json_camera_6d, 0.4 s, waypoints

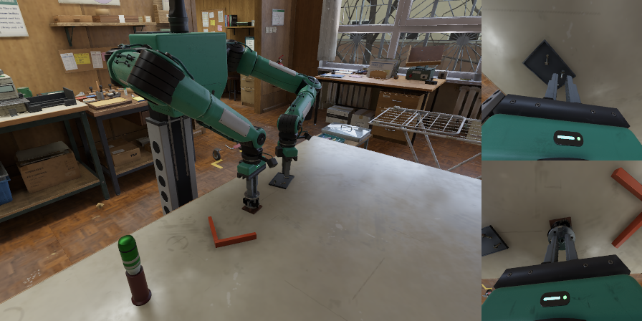R 41 109 956, 3 90 43, -59 36 -72, 14. L 187 46 1110, 2 89 45, 19 44 -88, 16. Base. Camera 602, -2 -89 -45
{"right": {"position": [0.041, 0.109, 0.956], "rotation": [0.807, 0.238, -0.541, -0.590, 0.365, -0.720], "gripper": 0.014}, "left": {"position": [0.187, 0.046, 1.110], "rotation": [0.981, -0.100, 0.164, 0.192, 0.435, -0.880], "gripper": 0.016}, "base": [0.000, 0.000, 0.000]}

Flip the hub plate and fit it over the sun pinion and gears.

{"right": {"position": [0.042, 0.111, 0.958], "rotation": [0.808, 0.238, -0.539, -0.588, 0.360, -0.724], "gripper": 0.000}, "left": {"position": [0.187, 0.045, 1.109], "rotation": [0.981, -0.100, 0.168, 0.195, 0.435, -0.879], "gripper": 0.016}, "base": [0.000, 0.000, 0.000]}
